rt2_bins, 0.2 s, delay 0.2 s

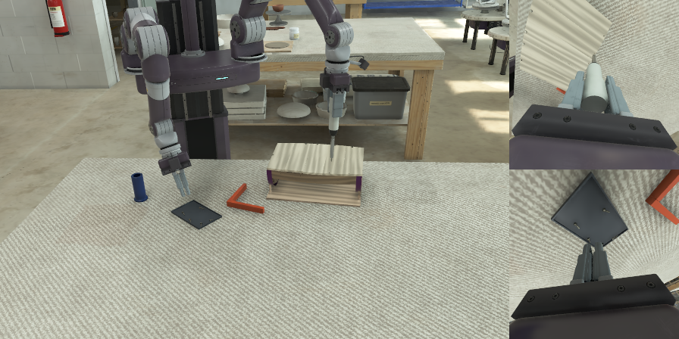R 398 -112 85, 39 19 -90, -4 98 19, 6. L 473 356 326, -1 -1 -100, 100 -6 -1, 34. Base. Camera 1728 -164 841, -87 18 -46, 23 97 -4

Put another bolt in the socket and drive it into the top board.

0 129 126 116 122 128 141 233 133 138 119 128 129 126 190 128 128 128
